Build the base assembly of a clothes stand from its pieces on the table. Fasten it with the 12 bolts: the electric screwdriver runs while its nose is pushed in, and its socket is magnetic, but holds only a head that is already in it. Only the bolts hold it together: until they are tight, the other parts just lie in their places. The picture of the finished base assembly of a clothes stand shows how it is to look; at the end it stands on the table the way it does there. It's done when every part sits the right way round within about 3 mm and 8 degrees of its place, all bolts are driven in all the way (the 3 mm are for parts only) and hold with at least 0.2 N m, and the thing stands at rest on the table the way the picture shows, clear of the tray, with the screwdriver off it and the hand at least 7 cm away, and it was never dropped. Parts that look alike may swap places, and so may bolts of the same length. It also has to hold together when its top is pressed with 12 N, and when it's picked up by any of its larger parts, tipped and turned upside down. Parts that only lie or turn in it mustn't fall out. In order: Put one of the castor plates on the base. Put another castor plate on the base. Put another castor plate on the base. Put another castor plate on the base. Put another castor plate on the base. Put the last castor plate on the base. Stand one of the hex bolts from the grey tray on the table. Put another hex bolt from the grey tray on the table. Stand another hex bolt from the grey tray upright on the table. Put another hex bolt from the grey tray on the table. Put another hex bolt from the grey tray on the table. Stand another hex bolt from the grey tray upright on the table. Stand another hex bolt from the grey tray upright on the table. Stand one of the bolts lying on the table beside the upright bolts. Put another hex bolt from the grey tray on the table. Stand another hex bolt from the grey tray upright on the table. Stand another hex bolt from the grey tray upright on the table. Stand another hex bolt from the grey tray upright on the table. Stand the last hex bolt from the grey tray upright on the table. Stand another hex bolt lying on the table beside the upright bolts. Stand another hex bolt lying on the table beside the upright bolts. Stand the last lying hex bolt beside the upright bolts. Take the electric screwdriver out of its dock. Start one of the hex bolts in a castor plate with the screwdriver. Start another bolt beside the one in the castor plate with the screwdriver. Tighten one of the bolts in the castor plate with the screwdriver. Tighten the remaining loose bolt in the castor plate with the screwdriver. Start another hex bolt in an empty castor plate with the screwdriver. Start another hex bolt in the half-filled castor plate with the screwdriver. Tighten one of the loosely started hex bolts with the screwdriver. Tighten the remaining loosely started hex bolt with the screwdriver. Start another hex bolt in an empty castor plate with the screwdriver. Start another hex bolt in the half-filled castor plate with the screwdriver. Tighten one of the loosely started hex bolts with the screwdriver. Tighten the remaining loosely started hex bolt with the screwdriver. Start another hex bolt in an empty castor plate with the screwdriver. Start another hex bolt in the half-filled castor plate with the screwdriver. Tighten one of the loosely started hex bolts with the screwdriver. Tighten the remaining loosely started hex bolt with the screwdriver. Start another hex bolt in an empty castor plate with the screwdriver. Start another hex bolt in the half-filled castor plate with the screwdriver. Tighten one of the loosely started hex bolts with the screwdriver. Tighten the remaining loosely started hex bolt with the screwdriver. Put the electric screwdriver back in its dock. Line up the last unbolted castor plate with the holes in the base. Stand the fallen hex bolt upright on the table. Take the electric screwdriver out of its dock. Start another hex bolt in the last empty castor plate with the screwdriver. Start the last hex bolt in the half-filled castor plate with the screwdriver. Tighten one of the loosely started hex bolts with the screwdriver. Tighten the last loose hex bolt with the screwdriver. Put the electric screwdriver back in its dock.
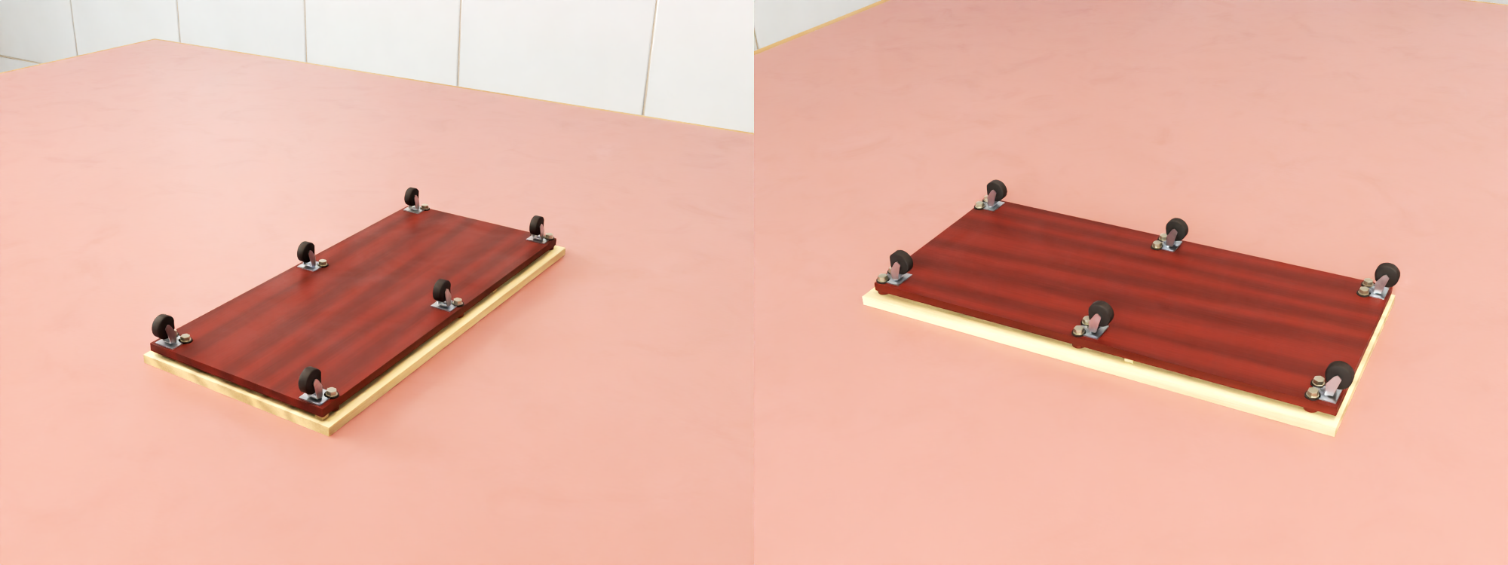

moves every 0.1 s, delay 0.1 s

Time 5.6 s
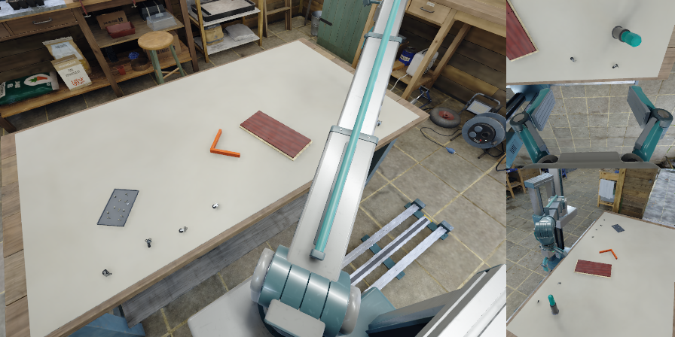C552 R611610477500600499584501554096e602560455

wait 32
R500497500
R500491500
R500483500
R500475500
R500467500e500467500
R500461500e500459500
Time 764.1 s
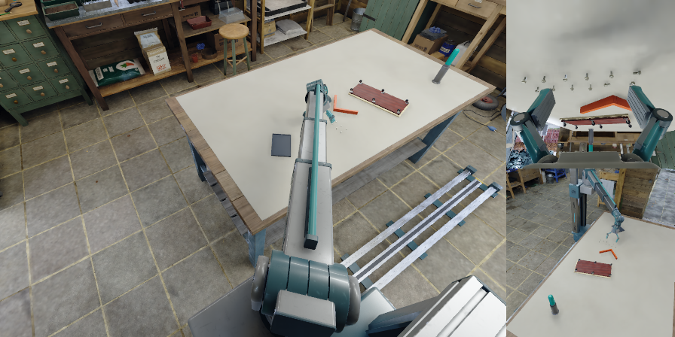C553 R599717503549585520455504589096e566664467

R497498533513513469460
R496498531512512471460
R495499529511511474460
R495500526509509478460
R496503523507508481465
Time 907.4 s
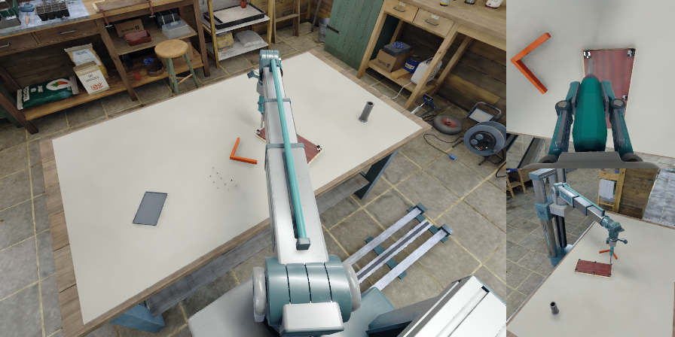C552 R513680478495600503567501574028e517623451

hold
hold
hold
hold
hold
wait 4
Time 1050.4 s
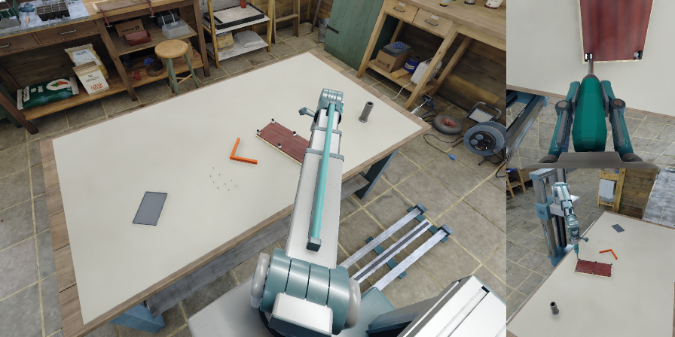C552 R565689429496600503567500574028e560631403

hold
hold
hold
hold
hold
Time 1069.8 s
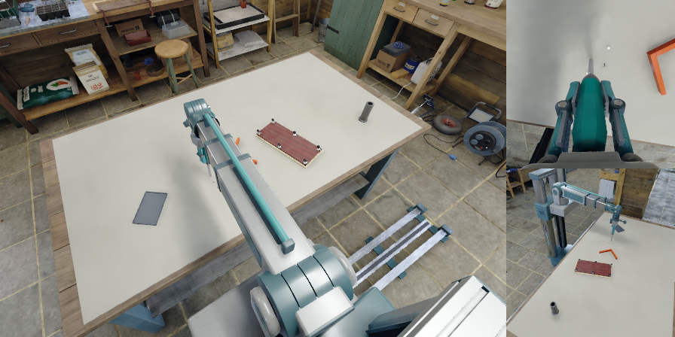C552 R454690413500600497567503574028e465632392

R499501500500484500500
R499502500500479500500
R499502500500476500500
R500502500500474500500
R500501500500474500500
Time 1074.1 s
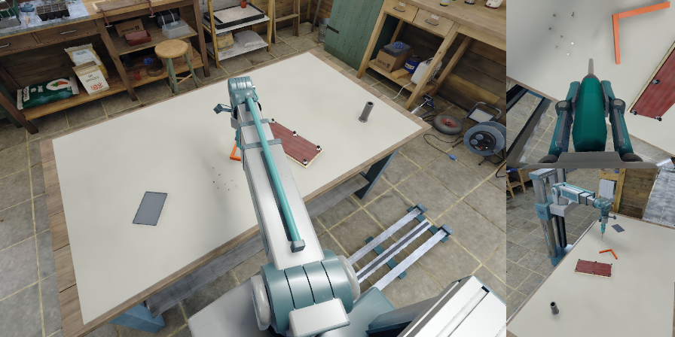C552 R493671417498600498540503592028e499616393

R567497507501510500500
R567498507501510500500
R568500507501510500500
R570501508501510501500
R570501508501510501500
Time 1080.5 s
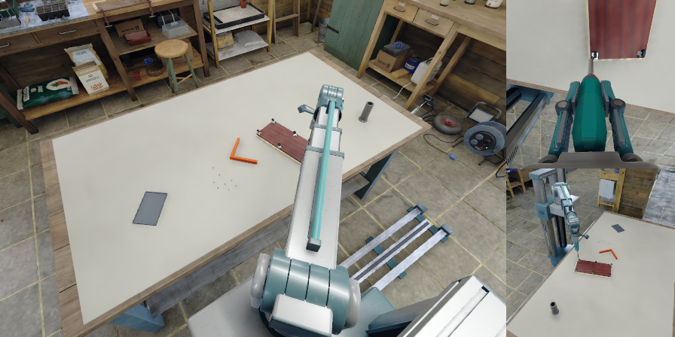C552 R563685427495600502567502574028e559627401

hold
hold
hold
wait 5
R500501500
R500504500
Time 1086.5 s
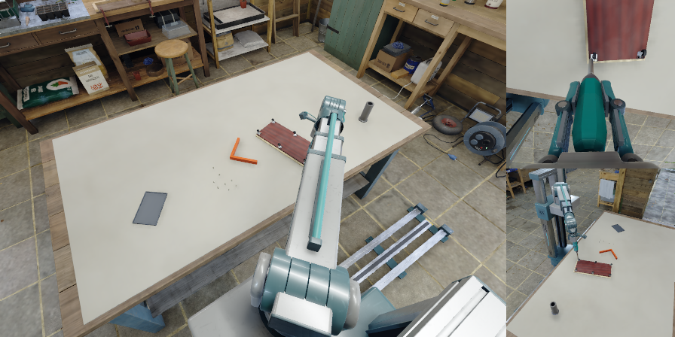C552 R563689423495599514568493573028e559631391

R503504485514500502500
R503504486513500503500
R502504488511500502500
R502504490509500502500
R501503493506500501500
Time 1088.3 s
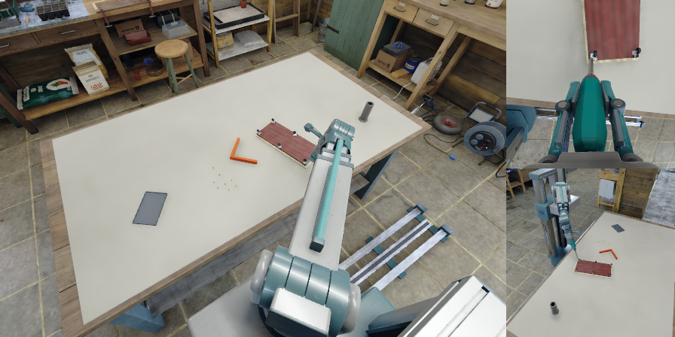C552 R565690415491592538568478570028e561635370

R500492510490500499500
R500489516485500498500
R501489520481500498500
R502490523480500498500
R502494524481499498500
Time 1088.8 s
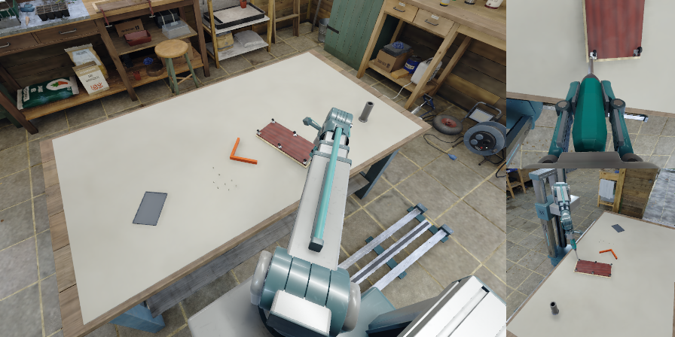C552 R565687419493597525568487572028e561631380

R502497522484499499500
R501499518487499499500
R500501512
R499502507
R497502504
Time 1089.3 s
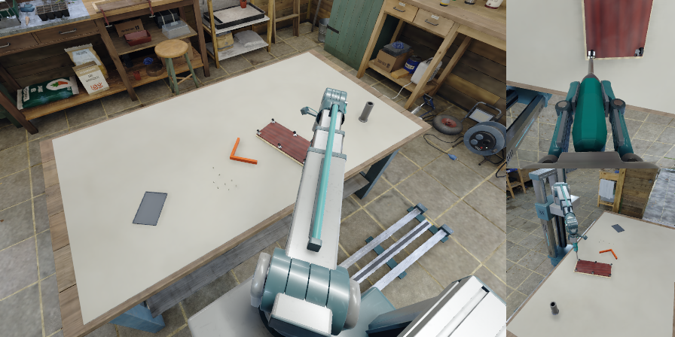C552 R565686427495600504567501574028e561628400

R497501503
R497501503
R497500503
R497499502
hold
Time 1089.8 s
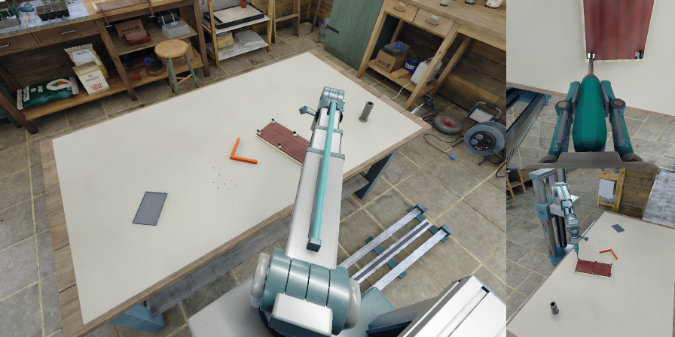C552 R564687428495600502567502574028e561629402

hold
hold
R500499500
R501499499
R503498499
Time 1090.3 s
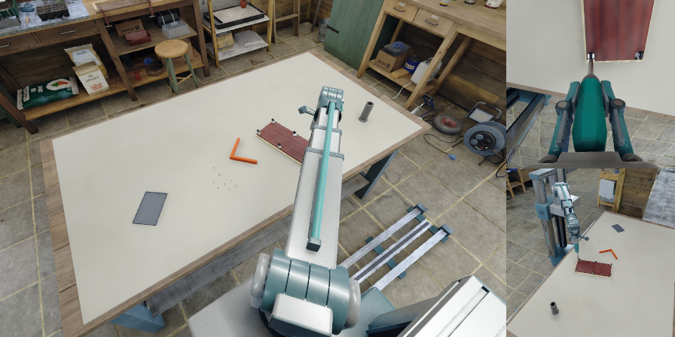C552 R564687428495600502567502574028e560629403

R505497500
R505497501
R504497502
R502498502
hold
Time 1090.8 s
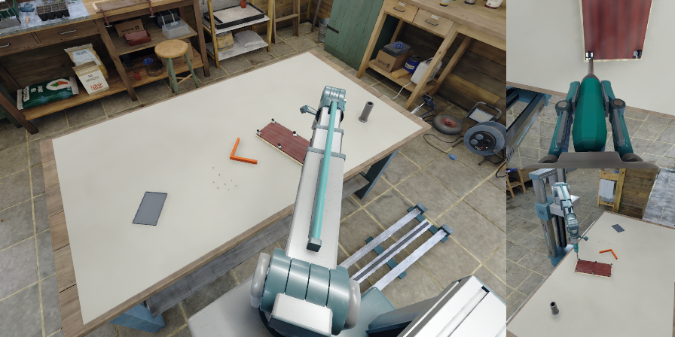C552 R565686428495600503567502574028e561628403

hold
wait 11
R499502500
R499504500
R499505501
R500505501
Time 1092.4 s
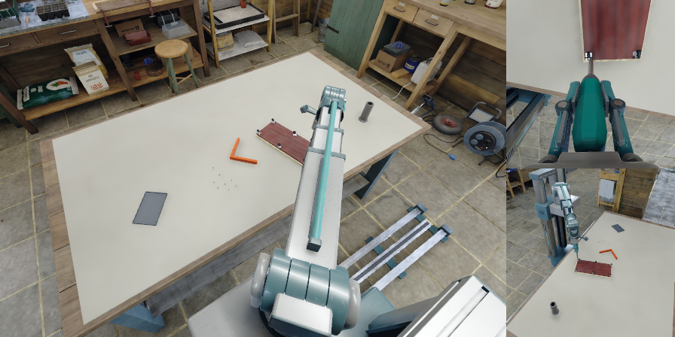C552 R565686429495600503567502574028e561629403

R500505501
R500506500
R499508500
R499510501
R499509501
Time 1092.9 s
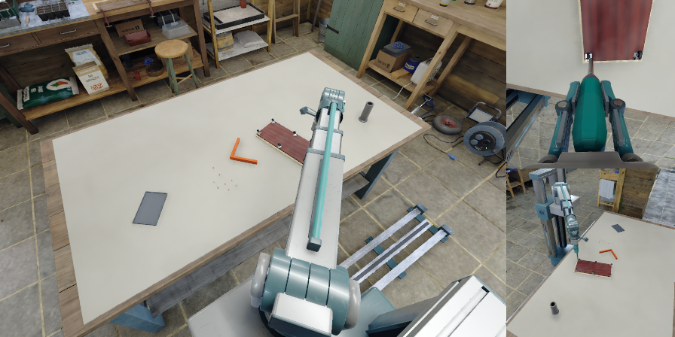C552 R565688429495600503567502574028e561630403

hold
hold
hold
hold
hold
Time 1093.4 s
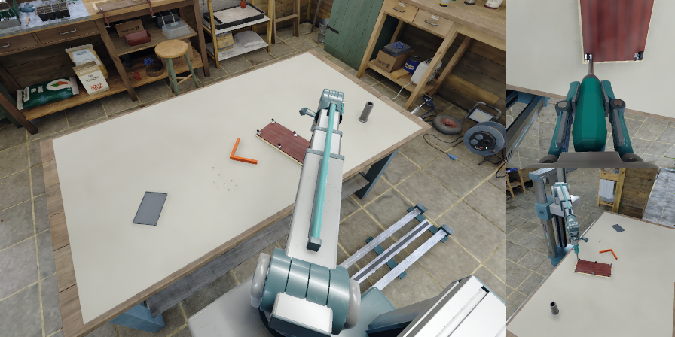C552 R565689429495600502567502574028e561631404

hold
hold
hold
hold
hold
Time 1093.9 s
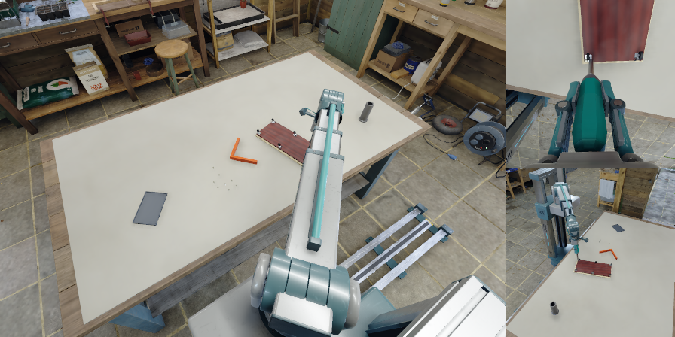C552 R565689429495600502567502574028e561631404

hold
hold
hold
hold
R500504500500501500500
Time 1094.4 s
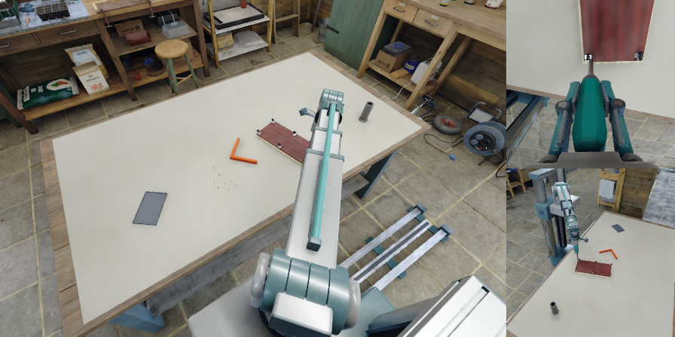C552 R565690429495600502567502574028e561631404

hold
hold
hold
hold
hold
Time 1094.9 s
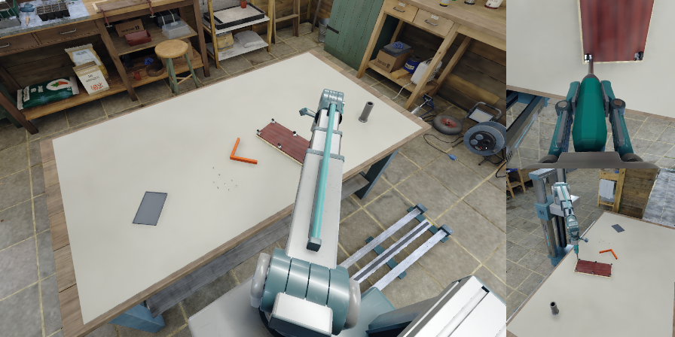C552 R565690429495600503567501574028e561631404

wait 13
R500501500
R501499500500500501500
R503498499500500503500
R507500499501500506500
R510501501499500509500
R514502503498500512500
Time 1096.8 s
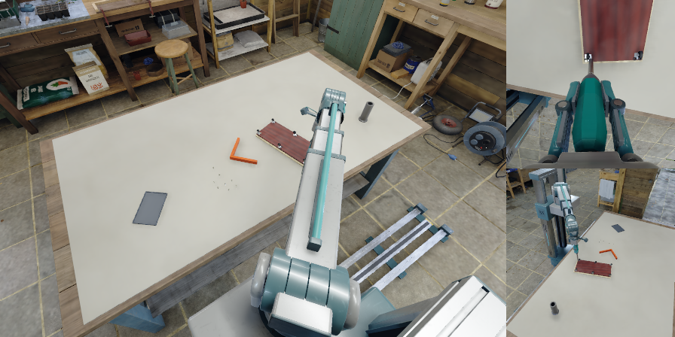C552 R566689429493600503567503574028e563631403

R515503503497500514500
R516504502499499514500
R515504500501499514500
R515504498502500514500
R514504499502500513500
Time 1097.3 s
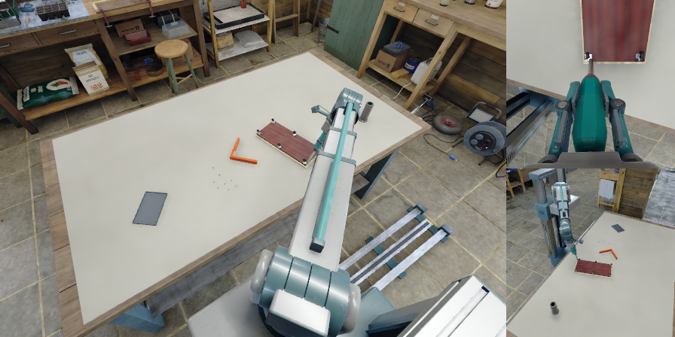C552 R572689430475597501565516574028e577633406

R512504499501500512500
R509503500501500509500
R506502500501500506500
R504501499
R502499499501500502500
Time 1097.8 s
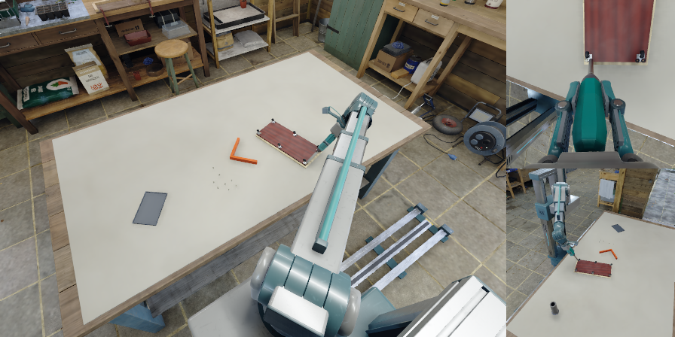C552 R576691429461592502562525574028e587636405

R501498499
R501496500
R501496500
hold
hold
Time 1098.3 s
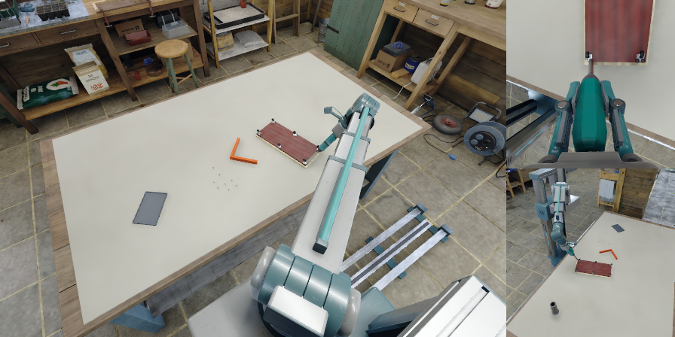C552 R577690429459591503562525575028e589636405

hold
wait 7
R497496499500500497500
R493492499500500492500
R486488498500501486500
R478486496500501482500
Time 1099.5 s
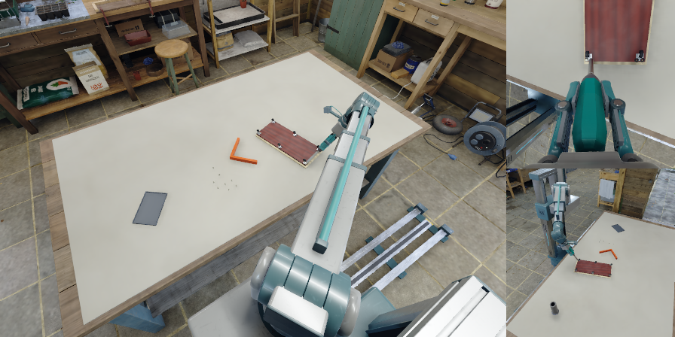C552 R576689429462592503562523575028e587635405

R474488495500501480500
R473493495500500481500
R476497496500500483500
R479499497500500486500
R485501498500501490500
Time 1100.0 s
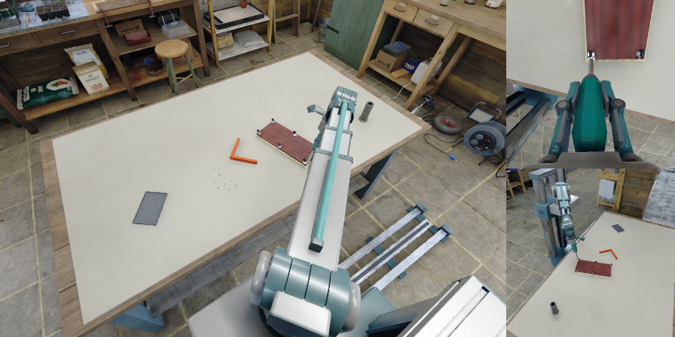C552 R567686427486599503567507574028e567629402

R491503499
R496505500
R498505500
R498506500
R499506500
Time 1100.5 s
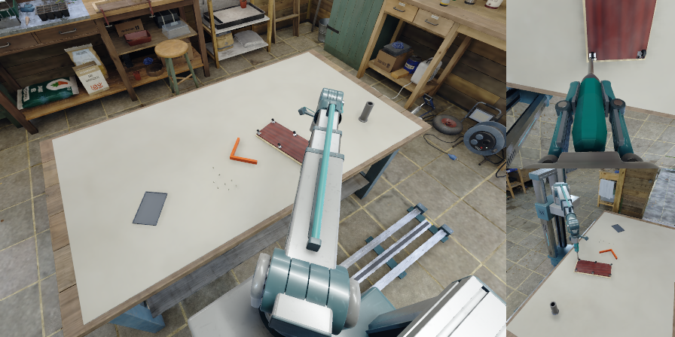C552 R563687427495600503568501574028e560629401

R499507500
R500510500
R500509500
hold
hold
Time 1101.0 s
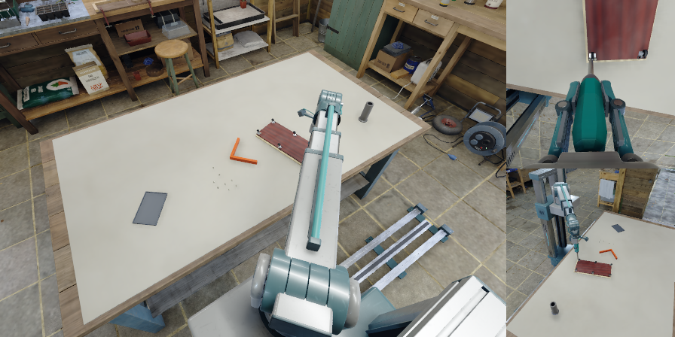C552 R563689427496600503568501574028e559631401

hold
hold
hold
hold
hold
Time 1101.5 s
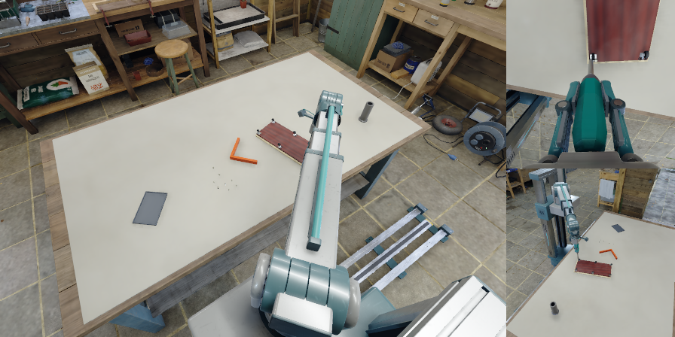C552 R563689427495600503567502574028e560631401

hold
hold
hold
hold
hold
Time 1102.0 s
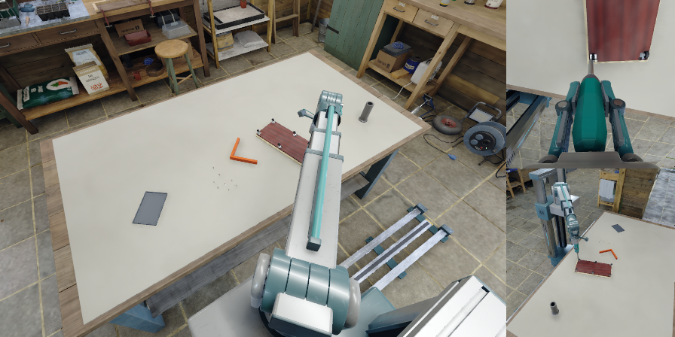C552 R563689427495600503568502574028e560631401

hold
R500504501
hold
hold
hold
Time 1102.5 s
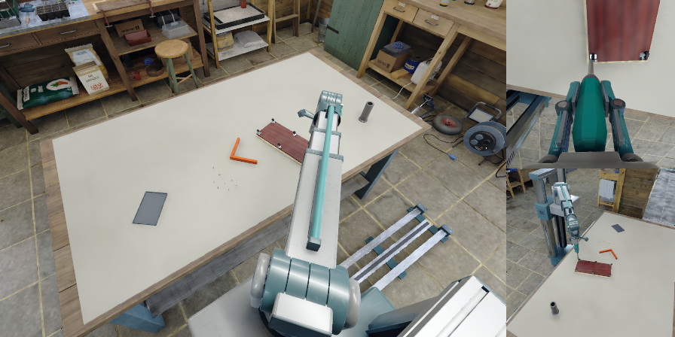C552 R563689427495600503567502574028e560631401

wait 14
R500501500
R501499499501500500500
R501498497503500501500
R501500494506500501500
R500502490509500500500
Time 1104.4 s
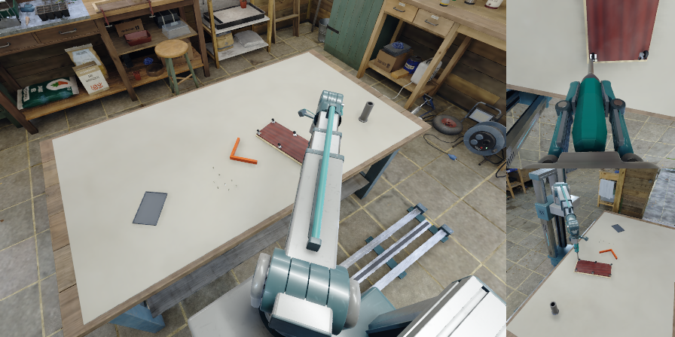C552 R563689426494600504567501574028e560631400

R498503486512500498500
R499504484514500499500
R501504484515500500500
R503504484514500502500
R504504485514500503500
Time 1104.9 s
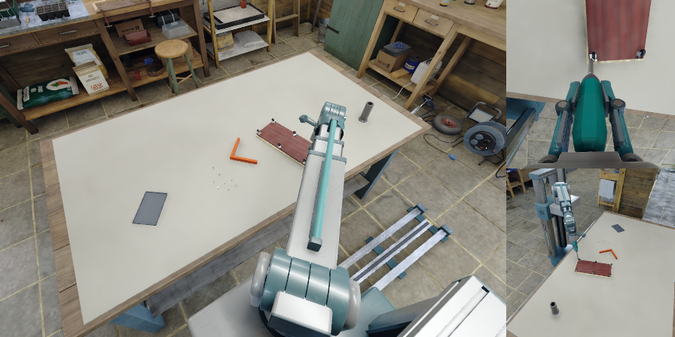C552 R563689421495598521567488573028e559632387

R503504487512501502500
R503504489511500502500
R502504492508500501500
R502503494506500501500
R501501497
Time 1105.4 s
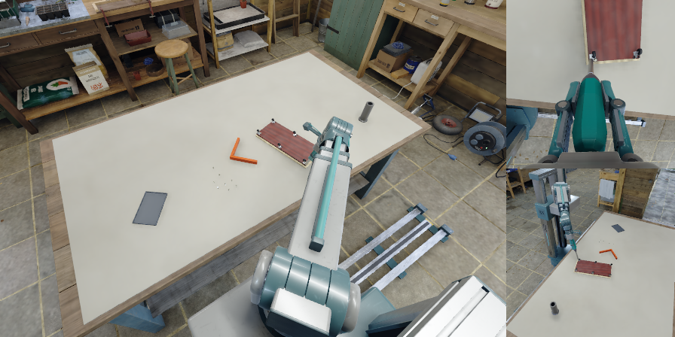C552 R564691416491593536568479570028e560635373

R501500498
R500498499
R500497498
hold
hold
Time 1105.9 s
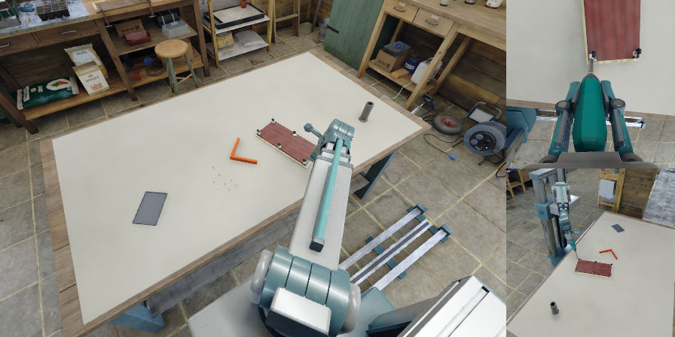C552 R564691415491592538568478570028e561635370

R500498499
hold
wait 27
R500497499
R498488497499500500500
R493478494497499499500
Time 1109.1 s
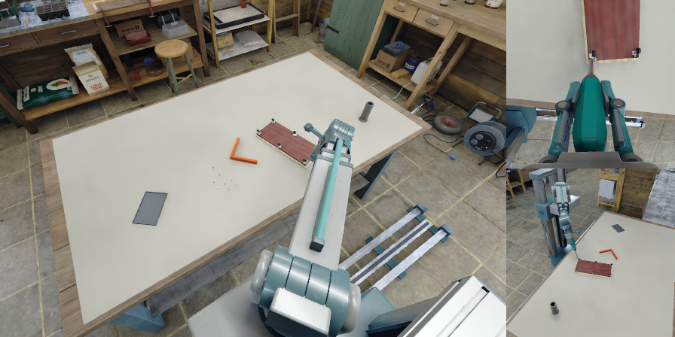C552 R564690415491592538568478570028e561635370

R479470493492499498500
R463469493488498497500
R447475495484498496500
R436483496482498496500
R431490495482499496500
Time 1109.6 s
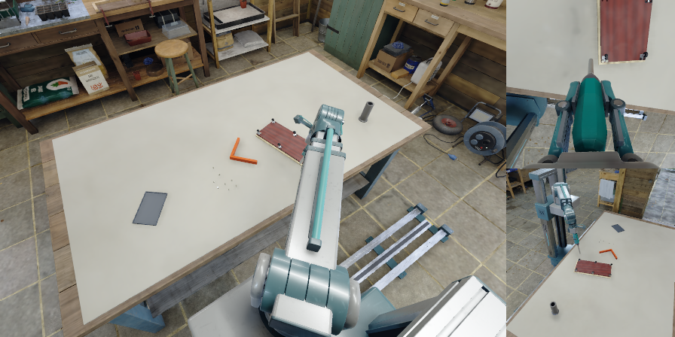C552 R553680412494597525566485573028e552625373

R429493495483500496500
R429496495486500497500
R428497495489500498500
R427498496492500499500
R427498496
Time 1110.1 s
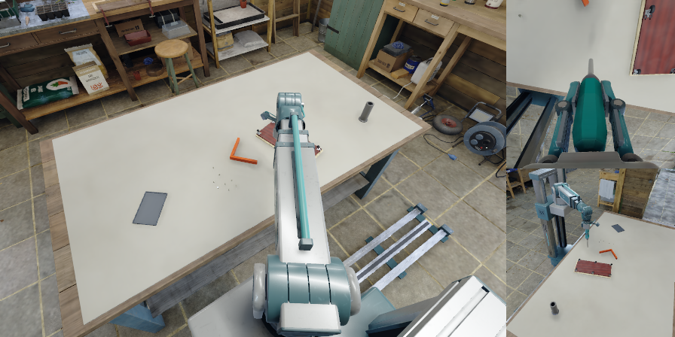C552 R525677411500600505566497575028e528621382

R426499496497501500500
R427499496
R427500496500501501500
R427500497
R427501495501501501500
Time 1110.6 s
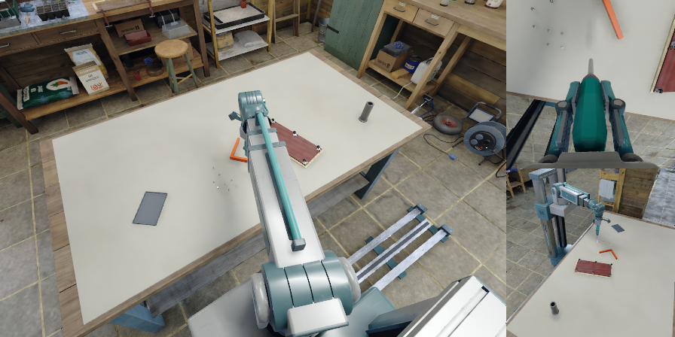C552 R497677409501600502566498575028e504621383

R427503494
R428505493499501501500
R431508494
R439513495497501501500
R449519495497500500500
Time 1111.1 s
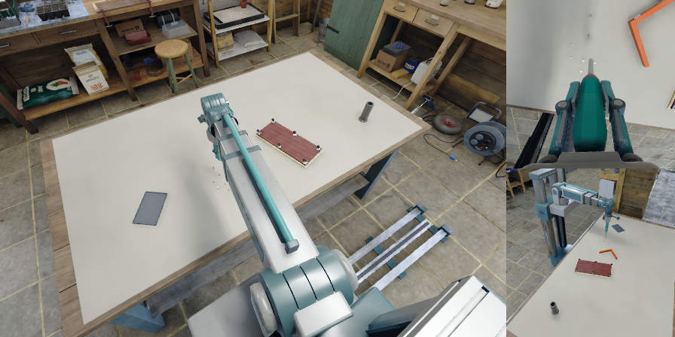C552 R469679407501600502567498574028e481622382

R463523497497500500500
R475522498498500500500
R487515500
R494508500
hold
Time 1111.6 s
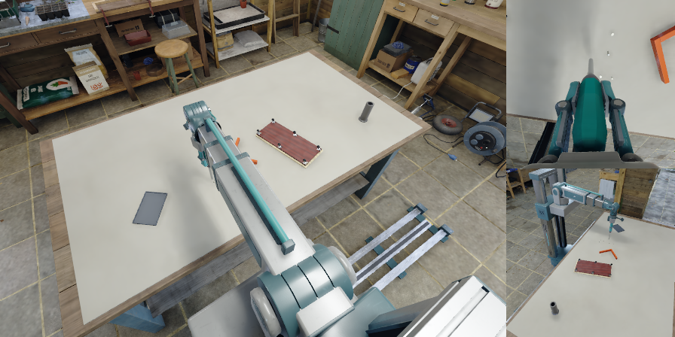C552 R456687406501600498567500574028e468629384

hold
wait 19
R502501498
R504504495
R506506493501500500500
R505505494
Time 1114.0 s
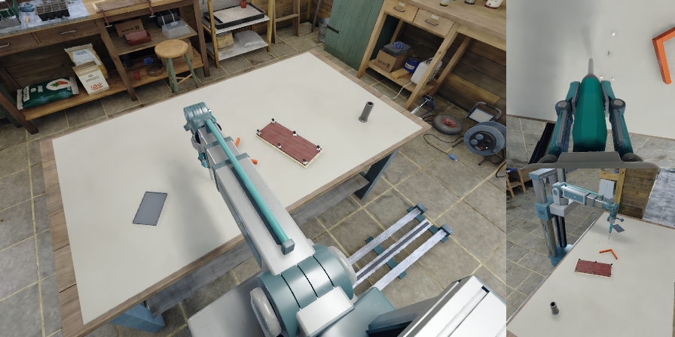C552 R457688405501600498567501574028e468630384

hold
hold
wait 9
R499499501499500499500
hold
hold
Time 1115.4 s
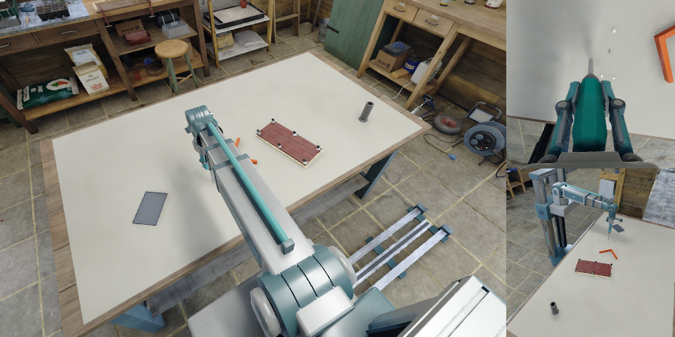C552 R457689404501600499567500574028e469631382

hold
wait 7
R500500500
R500501500
R500502500
hold
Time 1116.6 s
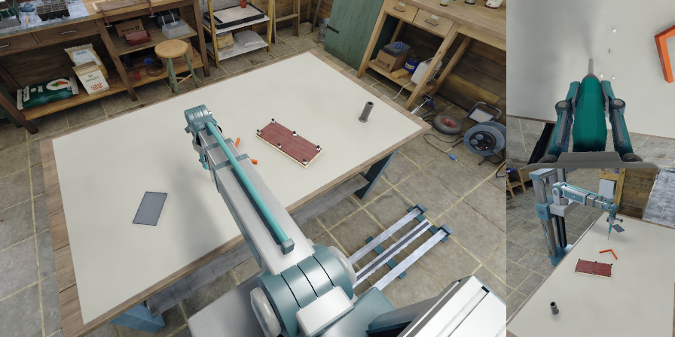C552 R457690404502600498567500574028e468631383

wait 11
R500501500
R500503500
R500504500
R500506500
hold
hold
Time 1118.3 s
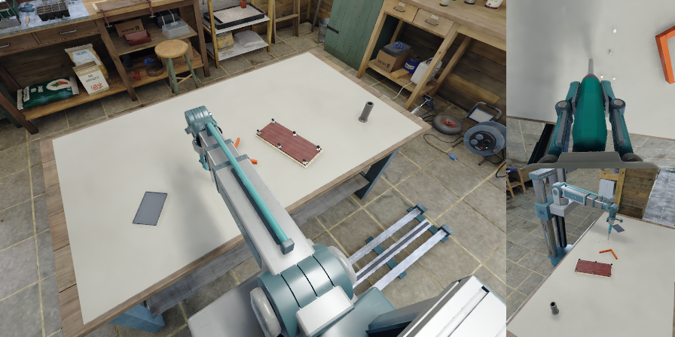C552 R457691404502600498567500574028e468632383

hold
hold
hold
hold
R500501500
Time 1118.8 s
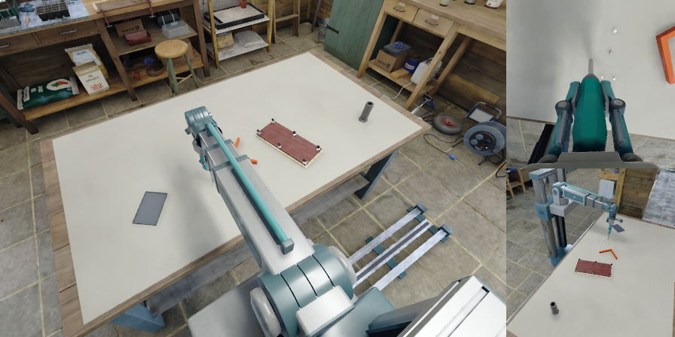C552 R457691404502600498567500574028e468632383

R500499500
hold
hold
hold
hold
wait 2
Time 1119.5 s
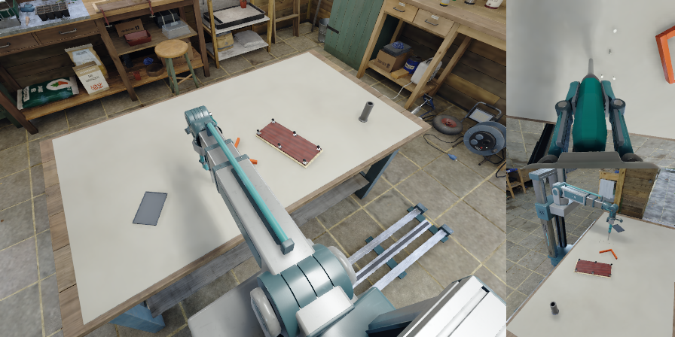C552 R457691404502600498567500574028e468632383

hold
hold
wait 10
R500500500
R500499500
R500496500
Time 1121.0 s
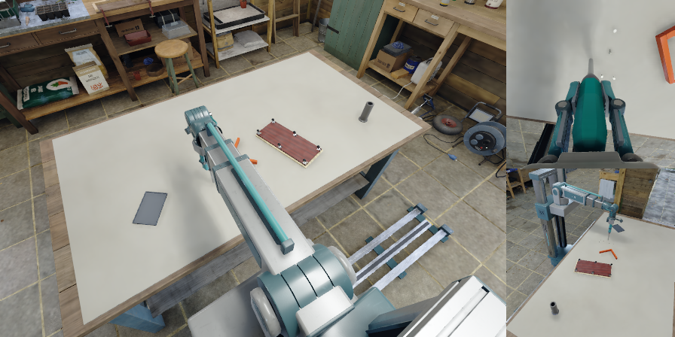C552 R457691404502600498567500574028e468632383

R500493501
R501486501
R503477501
R510468503
R520460507
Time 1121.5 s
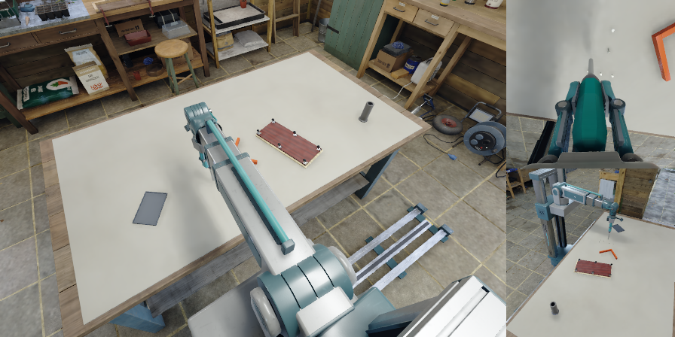C552 R458686404502600498567500574028e468629383

R534461513
R547467518501500501500
R558477522
R563485523
R566490523
